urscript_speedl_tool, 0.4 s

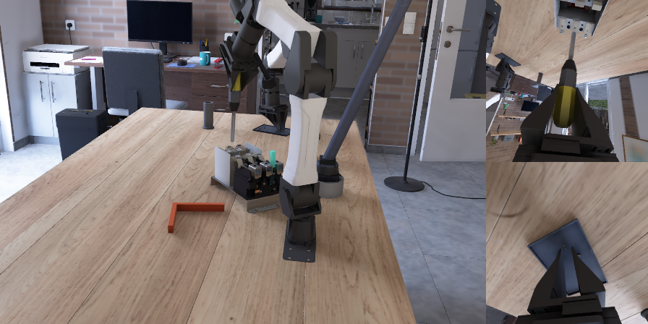R 168 525 1916, 7 100 -7, -72 0 -70, 17. L -9 253 1330, -30 77 56, -88 0 -47, 30. Camera 1302, 1 33 94, 100 -3 0

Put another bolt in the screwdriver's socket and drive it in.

speedl(in_tool([-0.001, -0.002, 0.005, 0.01, 0.00, 0.04]), a=5) # right
rq_move(217) # right
speedl(in_tool([0.000, 0.000, 0.000, 0.00, 0.00, 0.00]), a=5) # left
rq_move(187) # left
